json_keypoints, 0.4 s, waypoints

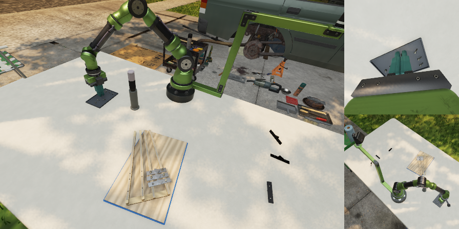R 265 -373 15, 0 0 -100, -98 20 1, 6. Camera 721 275 562, -66 -29 -69, -47 88 8
{"arm": {"points": [265.4, -372.9, 135.2, 277.6, -375.3, 15.1, 252.1, -370.0, 15.2]}}

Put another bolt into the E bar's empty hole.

{"arm": {"points": [278.3, -299.1, 259.8, 288.0, -299.8, 139.7, 268.1, -297.2, 139.8]}}
